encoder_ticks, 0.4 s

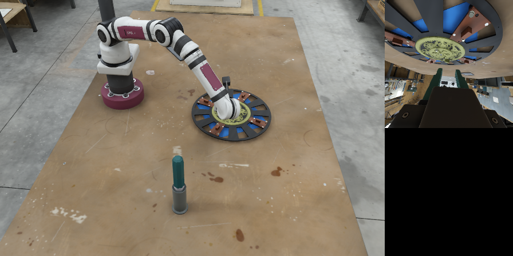R joints 35 66 65 7 108 2, 418 -99 841, -2 82 -57, -100 -2 0, 33. Camera 385 -996 1563, -7 72 -69, 100 10 0
2449,2802,2790,2125,3278,2075,33

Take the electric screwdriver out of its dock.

2507,2669,2817,1986,3209,2140,42
